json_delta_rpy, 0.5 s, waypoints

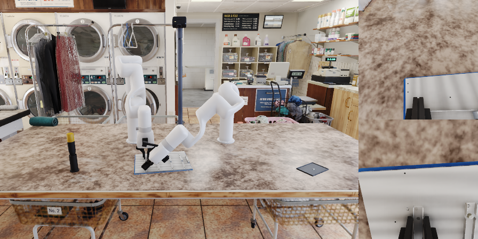R 375 -207 34, 0 0 -100, -10 99 0, 11. L 529 -184 39, 7 -72 -69, -100 -8 -2, 0. Camera 1715 -6 627, -96 0 -27, 0 100 0

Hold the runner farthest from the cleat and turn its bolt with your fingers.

{"right": {"position": {"x": 0.5, "y": -2.3, "z": 0.0}, "rotation": {"roll": 0.0, "pitch": 0.0, "yaw": 0.5}, "grip": 0.00}, "left": {"position": {"x": -3.7, "y": 6.1, "z": -23.7}, "rotation": {"roll": 1.6, "pitch": 1.2, "yaw": 0.2}}}
